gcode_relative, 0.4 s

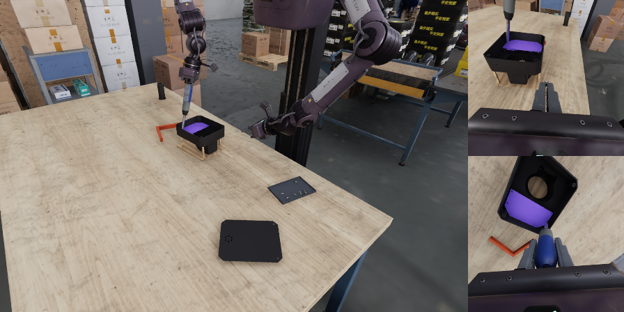R 457 -137 991, 27 0 -96, 68 71 19, 30. L 314 64 883, 15 -90 -41, -99 -17 1, 2. Base. Camera 962 785 1394, -53 -64 -55, -78 63 1

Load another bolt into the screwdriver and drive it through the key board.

T1 G91 G1 X-15.1 Y-0.3 Z-2.1 A-0.3 B-5.0 C0.0 S0.0
T2 G91 G1 X0.0 Y0.0 Z0.0 A0.0 B0.0 C0.0 S4.8
